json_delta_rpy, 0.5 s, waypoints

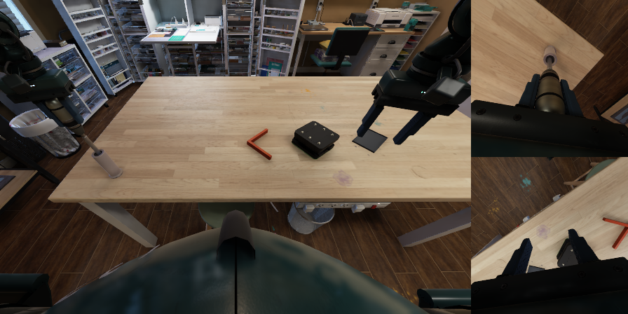R 390 -319 1041, 0 0 -100, 34 94 0, 62. L 491 461 1004, 0 0 -100, -34 94 0, 33. Base. Head 0 48. Camera 108 0 1279, 67 0 -74, 0 -100 0

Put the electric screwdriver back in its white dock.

{"right": {"position": {"x": -0.2, "y": -0.2, "z": 0.2}}, "left": {"position": {"x": -1.6, "y": 0.9, "z": -64.5}, "rotation": {"roll": 0.0, "pitch": -0.1, "yaw": 0.1}, "grip": 0.00}, "base": {"forward": 0.0, "left": -0.3, "turn_left": 0.0}, "head": {"pan": 0.1, "tilt": 0.0}}
